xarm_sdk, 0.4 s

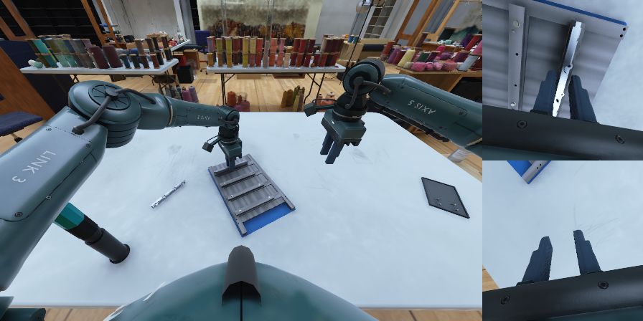R 470 -250 182, -1 0 -100, 100 0 -1, 30. L 574 43 40, 0 0 -100, 89 46 0, 18. Base. Head 0 42. Camera 113 0 483, 74 0 -67, 0 -100 0
right.set_servo_cartesian([470.2, -250.2, 181.6, -179.5, 0.2, 90.1])
right.set_gripper_position(229)
left.set_servo_cartesian([573.9, 42.8, 40.4, -179.8, 0.1, 117.3])
left.set_gripper_position(140)
base.move(0.0, 0.0, 0.0)
head.move(0.1, 42.0)

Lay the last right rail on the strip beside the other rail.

right.set_servo_cartesian([469.9, -250.0, 182.2, -179.5, 0.2, 90.1])
left.set_servo_cartesian([573.1, 42.7, 44.3, -179.9, 0.2, 117.3])
left.set_gripper_position(142)
